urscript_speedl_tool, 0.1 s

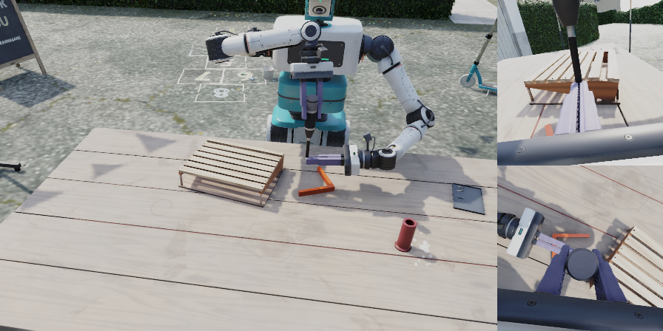R 205 598 1178, 4 94 -34, -99 0 -12, 36. L 214 775 1180, -98 11 15, 15 0 99, 2. Base. Camera 875, 0 56 83, 100 0 0

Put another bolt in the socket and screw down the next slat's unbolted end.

speedl(in_tool([0.000, 0.000, 0.000, 0.00, 0.00, 0.00]), a=5) # right
rq_move(215) # right
speedl(in_tool([0.009, 0.000, -0.001, 0.00, 0.00, 0.00]), a=5) # left
rq_move(222) # left
set_base([0.000, 0.000, 0.00])
